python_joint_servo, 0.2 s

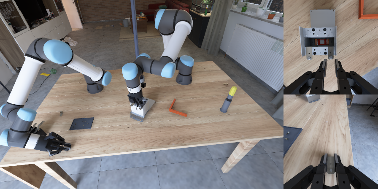R joints -33 39 91 92 55 37, 649 -484 25, -10 75 -65, 99 14 1, 16. L joints 34 25 86 101 90 -2, 487 -26 158, -15 10 -98, 58 81 0, 21. Camera 1102 -23 760, -76 2 -65, 8 100 -6
right.servo_j([-0.580, 0.678, 1.588, 1.602, 0.961, 0.639])
right.gripper.move(0.016)
left.servo_j([0.588, 0.433, 1.496, 1.757, 1.572, -0.032])
left.gripper.move(0.021)

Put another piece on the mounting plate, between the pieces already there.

right.servo_j([-0.579, 0.671, 1.592, 1.602, 0.956, 0.638])
right.gripper.move(0.000)
